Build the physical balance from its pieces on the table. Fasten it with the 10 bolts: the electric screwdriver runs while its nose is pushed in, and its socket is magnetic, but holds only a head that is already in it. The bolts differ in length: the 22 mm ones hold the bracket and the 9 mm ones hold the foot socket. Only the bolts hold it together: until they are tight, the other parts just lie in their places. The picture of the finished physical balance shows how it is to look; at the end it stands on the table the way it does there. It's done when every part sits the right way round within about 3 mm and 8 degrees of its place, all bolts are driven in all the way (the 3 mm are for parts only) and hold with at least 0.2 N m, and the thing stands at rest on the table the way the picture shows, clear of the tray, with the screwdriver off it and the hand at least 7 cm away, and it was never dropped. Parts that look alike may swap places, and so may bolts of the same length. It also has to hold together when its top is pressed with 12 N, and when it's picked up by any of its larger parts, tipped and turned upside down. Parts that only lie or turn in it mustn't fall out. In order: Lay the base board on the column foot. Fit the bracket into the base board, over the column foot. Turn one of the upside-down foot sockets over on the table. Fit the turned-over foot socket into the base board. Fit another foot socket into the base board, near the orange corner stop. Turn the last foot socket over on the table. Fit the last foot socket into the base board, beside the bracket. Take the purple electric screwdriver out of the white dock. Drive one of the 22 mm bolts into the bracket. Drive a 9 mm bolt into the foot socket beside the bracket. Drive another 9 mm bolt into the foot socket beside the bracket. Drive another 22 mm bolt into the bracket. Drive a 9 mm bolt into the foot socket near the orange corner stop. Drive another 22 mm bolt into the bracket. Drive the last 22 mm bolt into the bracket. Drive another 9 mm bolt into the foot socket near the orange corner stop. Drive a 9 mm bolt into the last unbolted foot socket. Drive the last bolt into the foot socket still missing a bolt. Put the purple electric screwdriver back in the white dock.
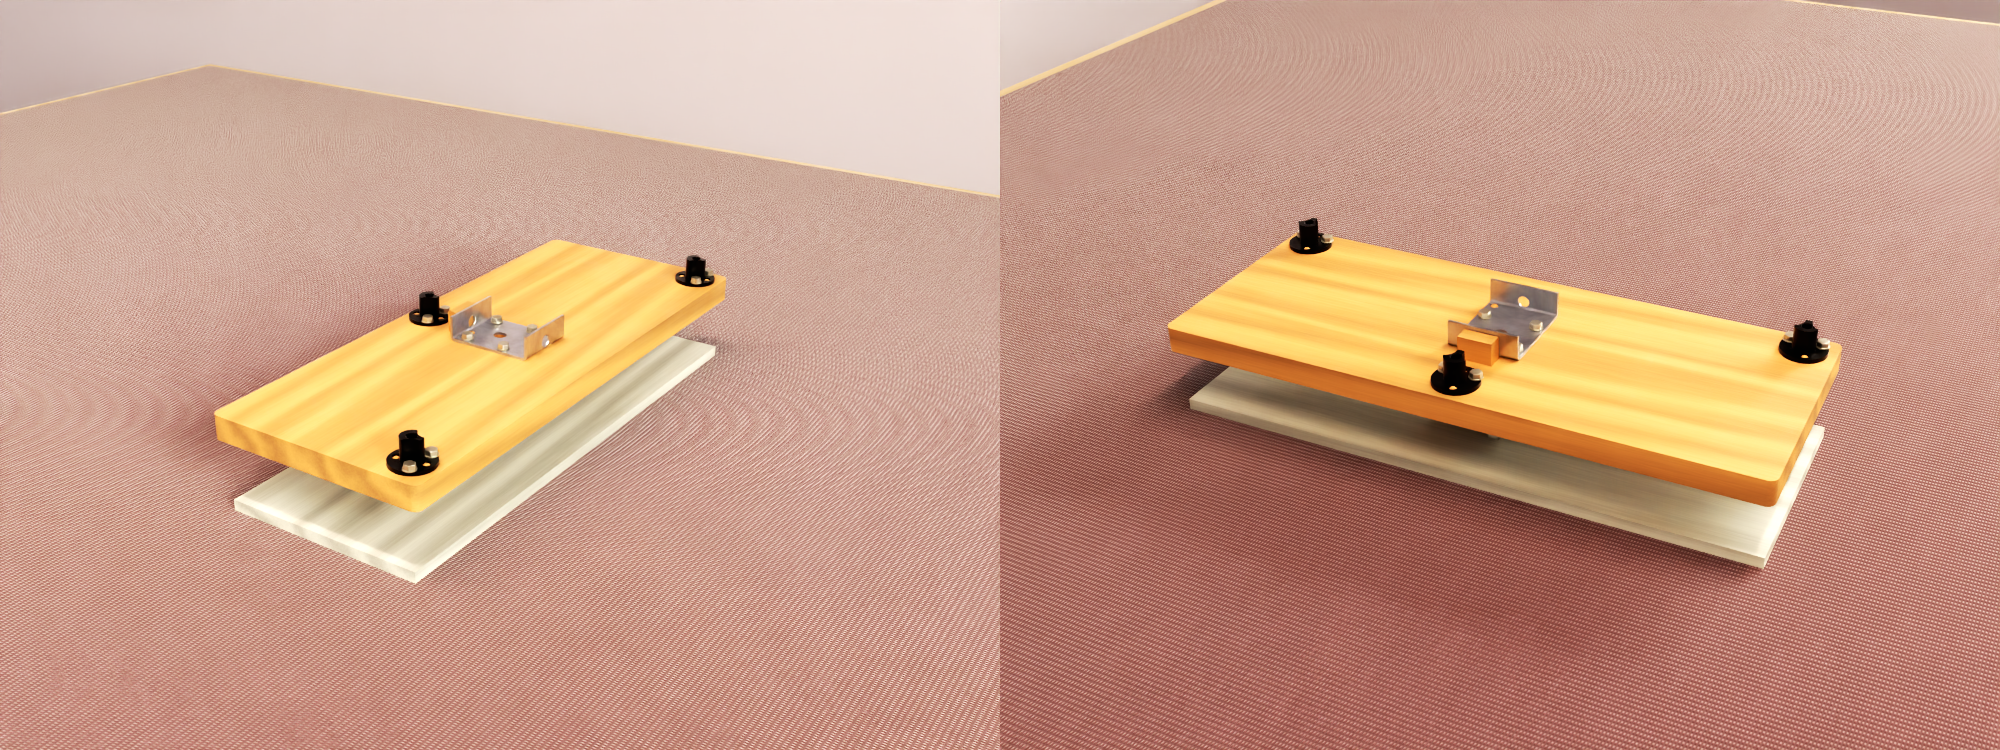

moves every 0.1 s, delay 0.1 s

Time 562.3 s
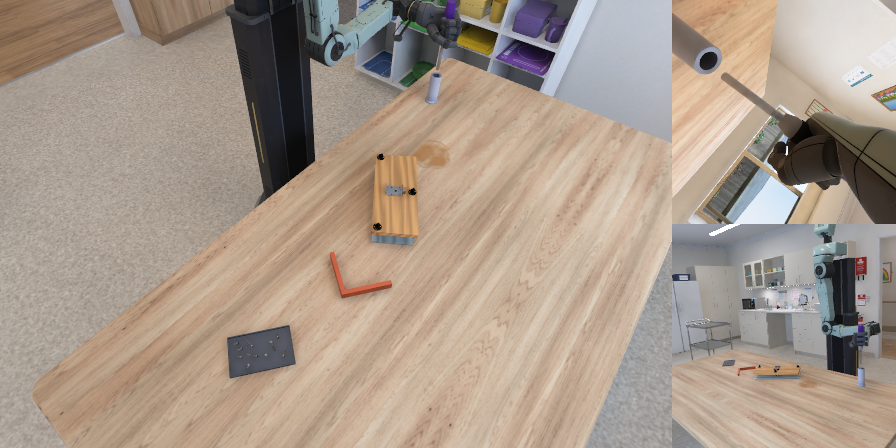C551 R592668571524503403597505524000t544575624i526548579m507547578r487544572e491664556

Rm500509493
hold
hold
hold
Ri501508491
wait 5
Ri500508491
hold
hold
R500494500r499509494
R500482500
R500479500
R500488500
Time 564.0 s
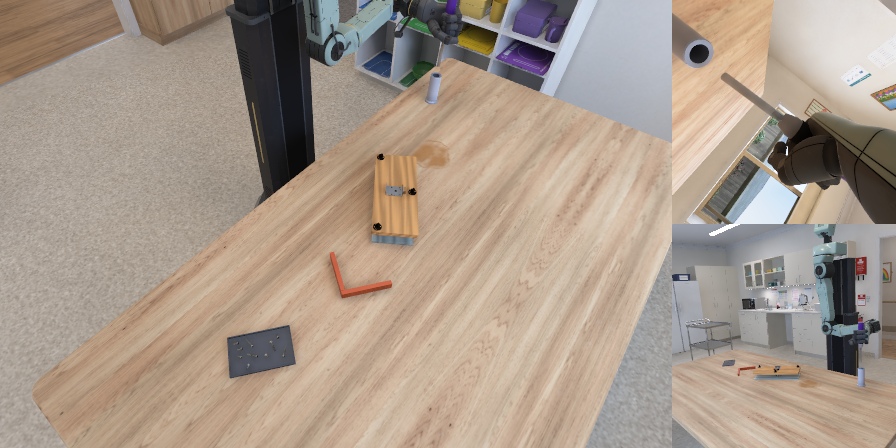C551 R592662571524504403597505524000t544575624i526548579m507547578r487544572e492664557

Ri501508490
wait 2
Ri502508491
R500499501 B500500502
R500499503 B500500506
